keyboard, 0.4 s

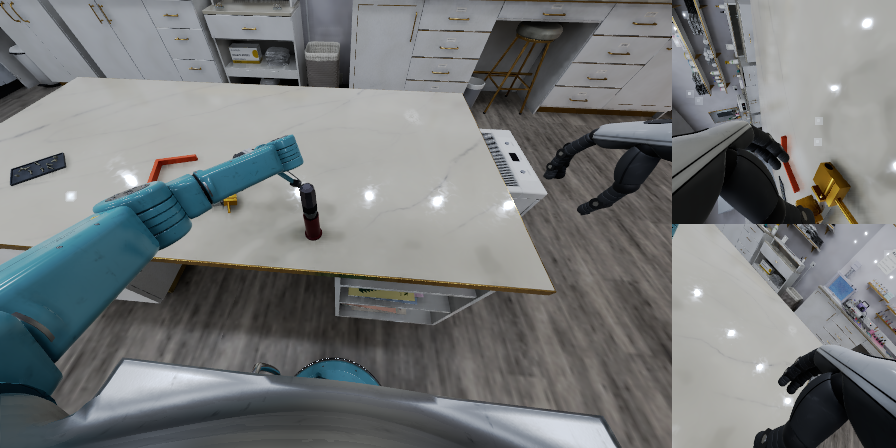R 374 260 249, 0 100 0, -7 0 100, 60, tips 15 9 125, 21 84 126, 4 84 125. L -288 454 468, -75 60 -27, 34 1 -94, 61, tips 15 -9 125, 21 -85 126, 4 -85 125. Base. Camera 533, 0 82 57, 100 0 0

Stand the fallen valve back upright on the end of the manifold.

L> a10 f35 s3
